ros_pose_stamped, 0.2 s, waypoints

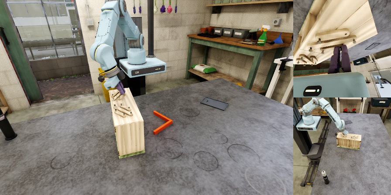R 605 -274 192, 16 33 -93, -79 60 8, 6. Base. Camera 1273 -430 521, -81 34 -48, 40 92 -2
pose: {position: {x: 0.6048, y: -0.2742, z: 0.1922}, orientation: {x: -0.430, y: 0.883, z: 0.116, w: 0.149}}
gripper: {position: 0.0058}
base: {forward: 0.0000, left: 0.0000, turn_left: 0.000}

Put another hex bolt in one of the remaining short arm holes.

pose: {position: {x: 0.6066, y: -0.2750, z: 0.1902}, orientation: {x: -0.552, y: 0.812, z: 0.138, w: 0.130}}
gripper: {position: 0.0000}
base: {forward: 0.0000, left: -0.0006, turn_left: 0.000}
